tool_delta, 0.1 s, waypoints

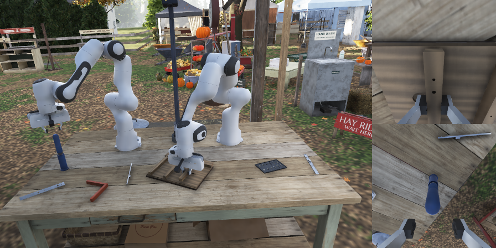R -790 530 1316, 0 100 0, -86 0 -51, 56. L -36 755 1163, 1 100 0, -89 1 46, 18. Camera 798, -2 38 93, 100 5 0

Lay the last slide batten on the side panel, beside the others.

R500500500501500500500 L500500503500500500482
